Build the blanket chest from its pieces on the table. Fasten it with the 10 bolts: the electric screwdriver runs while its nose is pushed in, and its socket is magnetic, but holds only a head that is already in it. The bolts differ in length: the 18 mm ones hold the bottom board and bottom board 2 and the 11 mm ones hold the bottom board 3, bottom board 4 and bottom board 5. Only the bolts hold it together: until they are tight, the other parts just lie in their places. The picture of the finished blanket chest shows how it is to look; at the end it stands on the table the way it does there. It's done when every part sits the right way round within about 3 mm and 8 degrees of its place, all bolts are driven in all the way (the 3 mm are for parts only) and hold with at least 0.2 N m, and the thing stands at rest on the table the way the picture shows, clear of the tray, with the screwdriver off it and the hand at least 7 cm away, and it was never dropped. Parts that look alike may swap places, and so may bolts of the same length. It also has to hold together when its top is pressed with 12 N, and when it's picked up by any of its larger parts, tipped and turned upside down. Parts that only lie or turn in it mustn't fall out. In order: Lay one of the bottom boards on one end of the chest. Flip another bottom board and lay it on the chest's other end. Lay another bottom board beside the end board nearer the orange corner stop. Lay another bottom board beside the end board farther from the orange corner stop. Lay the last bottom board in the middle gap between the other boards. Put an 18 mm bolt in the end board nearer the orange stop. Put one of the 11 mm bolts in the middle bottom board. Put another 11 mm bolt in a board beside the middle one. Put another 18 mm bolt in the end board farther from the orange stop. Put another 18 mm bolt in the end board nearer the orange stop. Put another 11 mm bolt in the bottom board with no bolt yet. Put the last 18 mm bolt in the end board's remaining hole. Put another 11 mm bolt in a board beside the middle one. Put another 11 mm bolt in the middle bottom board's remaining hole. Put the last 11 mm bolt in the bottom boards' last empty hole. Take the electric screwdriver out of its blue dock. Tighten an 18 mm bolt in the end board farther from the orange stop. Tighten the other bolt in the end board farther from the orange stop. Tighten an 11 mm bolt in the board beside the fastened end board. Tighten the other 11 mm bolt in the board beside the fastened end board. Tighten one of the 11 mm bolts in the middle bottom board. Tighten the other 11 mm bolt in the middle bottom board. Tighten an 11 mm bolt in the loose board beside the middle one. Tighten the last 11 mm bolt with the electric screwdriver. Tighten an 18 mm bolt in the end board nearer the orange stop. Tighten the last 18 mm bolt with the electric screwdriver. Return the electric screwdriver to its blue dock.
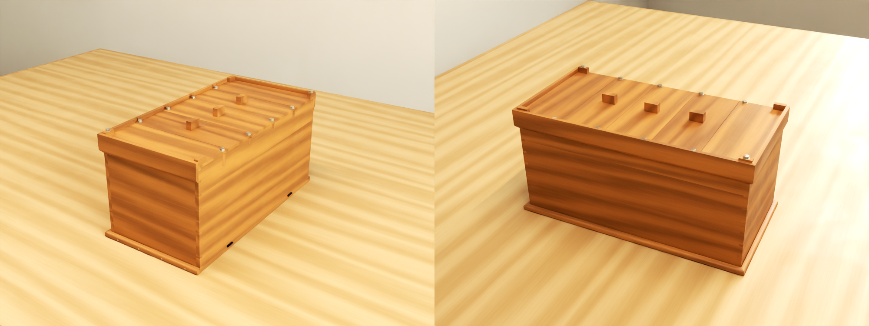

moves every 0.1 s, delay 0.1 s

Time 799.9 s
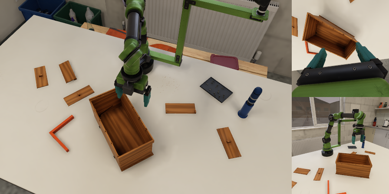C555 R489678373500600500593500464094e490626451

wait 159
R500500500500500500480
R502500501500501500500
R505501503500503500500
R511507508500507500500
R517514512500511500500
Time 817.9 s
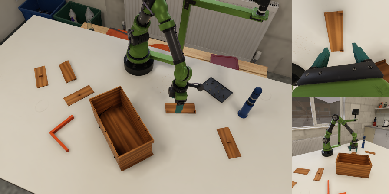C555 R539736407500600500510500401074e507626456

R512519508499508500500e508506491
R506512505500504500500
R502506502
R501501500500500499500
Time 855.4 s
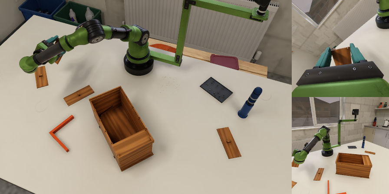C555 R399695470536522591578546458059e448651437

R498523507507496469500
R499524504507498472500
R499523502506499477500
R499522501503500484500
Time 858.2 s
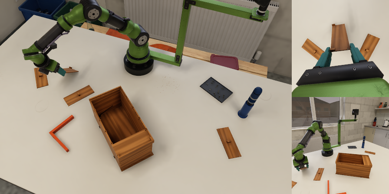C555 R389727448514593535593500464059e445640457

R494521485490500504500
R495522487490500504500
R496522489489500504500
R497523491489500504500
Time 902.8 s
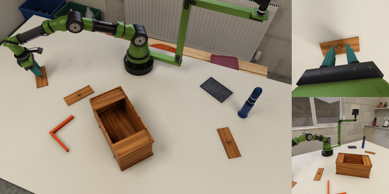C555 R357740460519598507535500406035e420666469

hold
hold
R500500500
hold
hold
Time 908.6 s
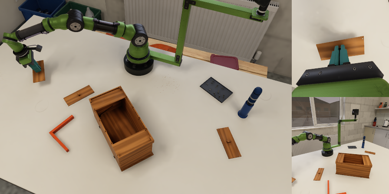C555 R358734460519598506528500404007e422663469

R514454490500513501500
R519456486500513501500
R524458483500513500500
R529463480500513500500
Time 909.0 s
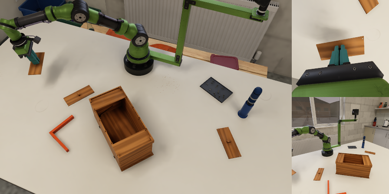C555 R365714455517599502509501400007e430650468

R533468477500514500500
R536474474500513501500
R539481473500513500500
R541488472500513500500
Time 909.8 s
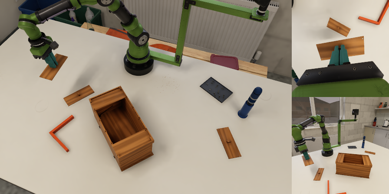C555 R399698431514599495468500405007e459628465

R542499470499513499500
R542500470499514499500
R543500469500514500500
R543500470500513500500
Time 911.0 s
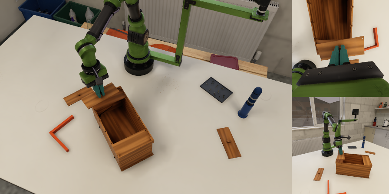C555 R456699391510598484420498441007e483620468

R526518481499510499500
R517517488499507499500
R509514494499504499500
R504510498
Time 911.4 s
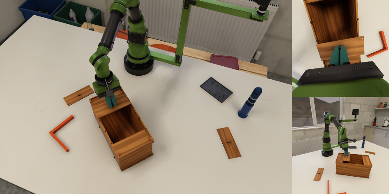C555 R466706384510598482413500451007e484621464

hold
hold
hold
hold
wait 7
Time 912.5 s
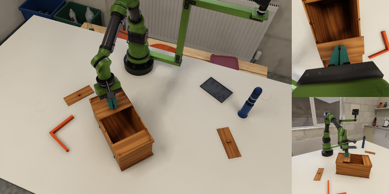C555 R466708384510598481412500452007e484622463

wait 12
R500502500
R500505500
R500507500501500501500
R500508501
R500507501
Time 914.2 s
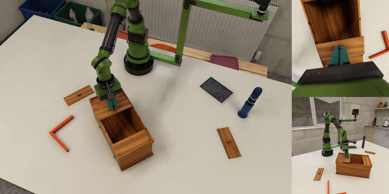C555 R466710384509598482412499452007e484622462

R500505500
R500503501
hold
R500501502
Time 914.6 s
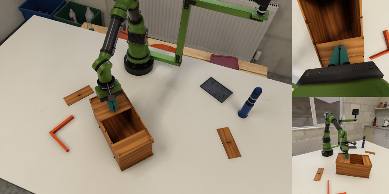C555 R466712384509598482412499452007e483622461

R500501503
R501501503500500500500
R501501502500500500517
R501501502
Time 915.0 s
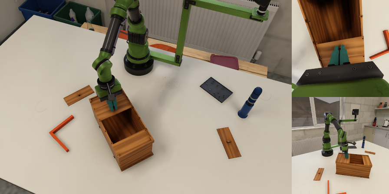C555 R466712385509598481412499452007e484622462

hold
hold
hold
hold
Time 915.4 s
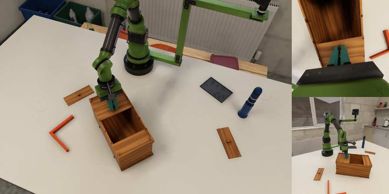C555 R466712385509598481412499452009e484622462

hold
hold
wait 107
R500498500
R500496500
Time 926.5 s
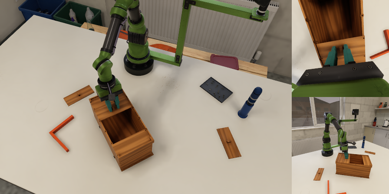C555 R466712386509598482412499452024e484622462

R500492500
R499489500
R497485502501500500500
R493481506501500500506
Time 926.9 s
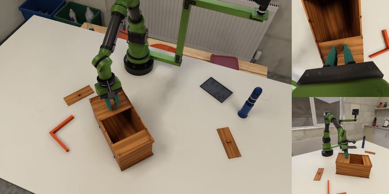C555 R466708386509598482412499452024e484621464

R486479512501499501500
R479482517502498501500
R472487523503498502500
R466492528503499502500
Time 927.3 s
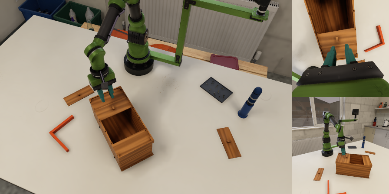C555 R459700392508598484413499450030e484620468

R464497531503498502500
R463501532
R463505532503498501500
R464508531503498502500
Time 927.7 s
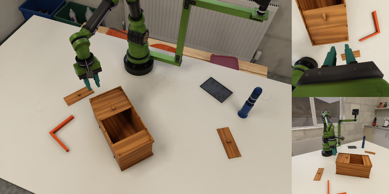C555 R443699405506599488414499448030e483620472

R465513530503498502500
R466519528503498502500
R469525526503498502500
R472530524503499502500
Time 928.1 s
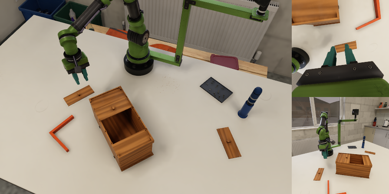C555 R427706418504600492416499445030e480620471

R475536521503499502500
R478540517503498502500
R483543514503498502500
R488544510502498502500e478511485
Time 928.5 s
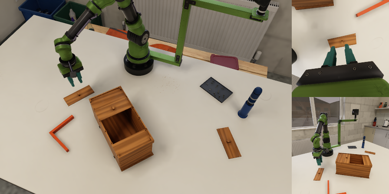C555 R417722427501600497418499443030e473623465

R492541507502499501500
R495534505502499501500
R498525503
R499516501
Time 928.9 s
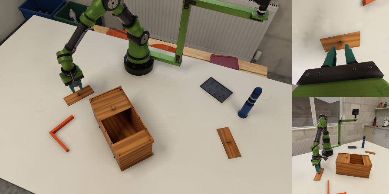C555 R414739430500600500419500441030e464628458

R500507500
R500502500
hold
hold
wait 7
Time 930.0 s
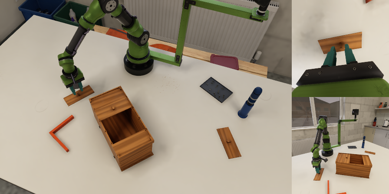C555 R413742430500600500419500441030e462630456

R500502499
R500504499
R501507499
R501510499
R501512499
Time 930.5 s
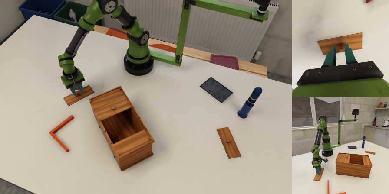C555 R414744429500600500419500441030e461630455

R500510500
R500507500
R500504500
R500502500
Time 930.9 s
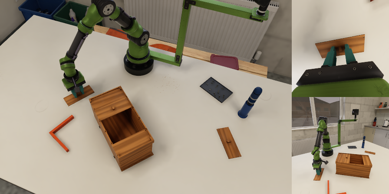C555 R414748429500600500419500441030e459632453

hold
hold
R500500500500499500470
hold
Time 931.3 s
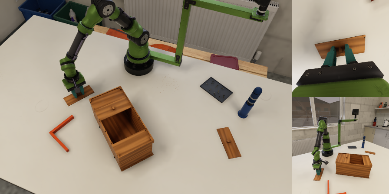C555 R414749429500600500419500441030e459632453

hold
hold
hold
hold
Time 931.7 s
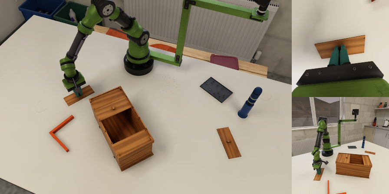C555 R414749429500600500419500441007e459632453

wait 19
R500499500
R500498500
R500494500
R500490500
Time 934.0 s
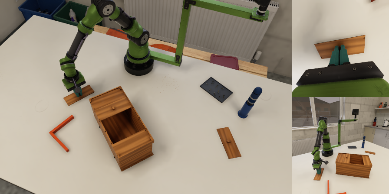C555 R414748429500600500419500441007e459632453

R500484499
R501476498500501500500
R503468496
R505461495501501500500
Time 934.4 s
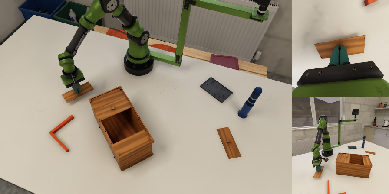C555 R414739428500600500419500441007e463629456

R508457492501501500500
R511455488500501500500
R514455484500502500500
R519458480
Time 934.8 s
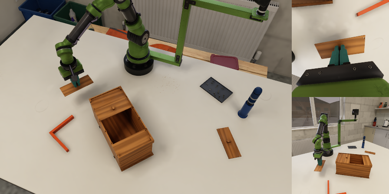C555 R418720424499600500418499443007e472624463

R523462476500502500500
R526467473
R529473469500501499500
R532479466500501499500
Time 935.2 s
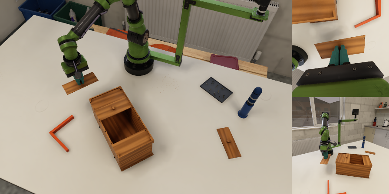C555 R429704413499600500417499445007e479621467

R533485464500502500500
R534491463
R536496462500501500500
R536499462500502500500
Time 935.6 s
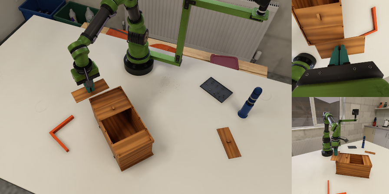C555 R444698397499600501415499447007e481622464

R536499462
R535500462499501500500
R535501462499501500500
R536501462499502500500
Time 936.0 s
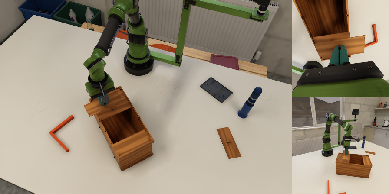C555 R460698381499600501414499449007e483625455

R535504463
R532510465500501500500
R527516470500501500500
R520520477
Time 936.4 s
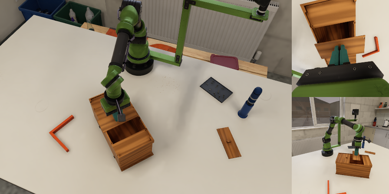C555 R475701365498600501413499451007e486631442

R513520485499501499500
R507517493
R502511497
hold
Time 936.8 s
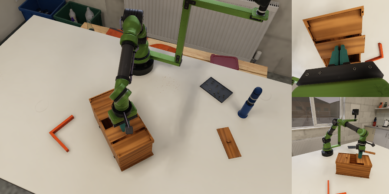C555 R480709359499600500413499452007e488636435

hold
hold
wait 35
R500501500
R501503500e496500500
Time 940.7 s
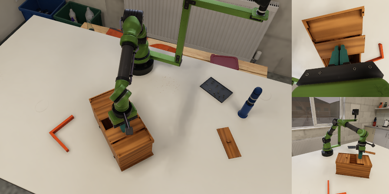C555 R480709359499600500413499451007e488636435

R501505501
R500506501
R500506500
R500505500
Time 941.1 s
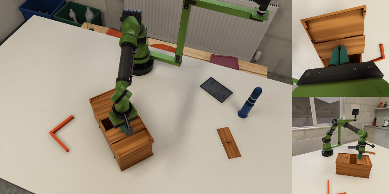C555 R480711359499600500413499452007e487636435

R501504500
R502503499
R502502499
R503501500
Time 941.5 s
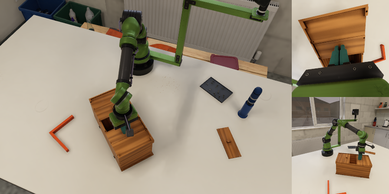C555 R480713359499600500413499451007e487637435

R503501500
hold
R502501499501500500517
hold
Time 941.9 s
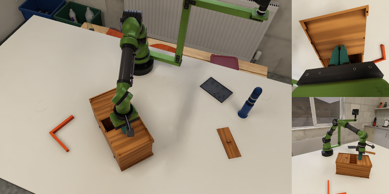C555 R481713359499600500412499452007e487637435

hold
hold
hold
hold
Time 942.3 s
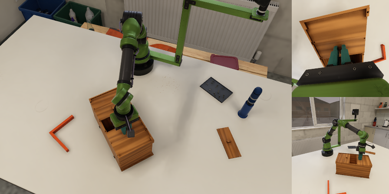C555 R481713359499600501412500452019e488637434

hold
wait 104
R500499500
R500497500
R500493500
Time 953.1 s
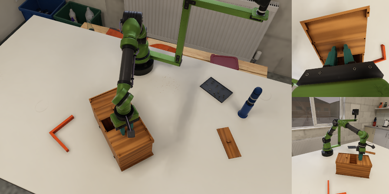C555 R481713359499600501412500452024e488637434

R501490500
R504486501500499499500
R508481501500497498506
R517479501500494498500
